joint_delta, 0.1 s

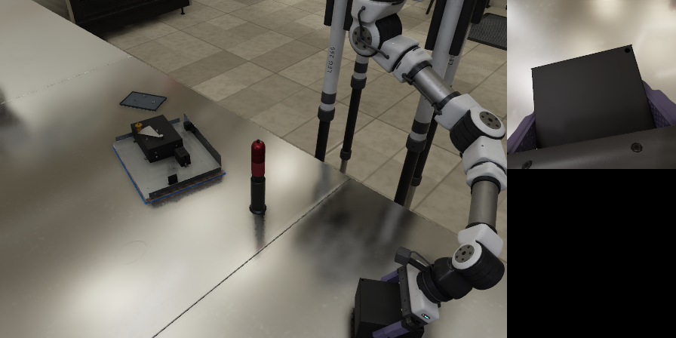R joints -74 70 86 65 73 77 82, 768 281 62, 24 -56 -79, -92 -40 0, 102. Torso joints 684. Base. Camera 1323 340 856, -64 -42 -64, -55 83 0

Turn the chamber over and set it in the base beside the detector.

R491509509530517490484490 B500500500
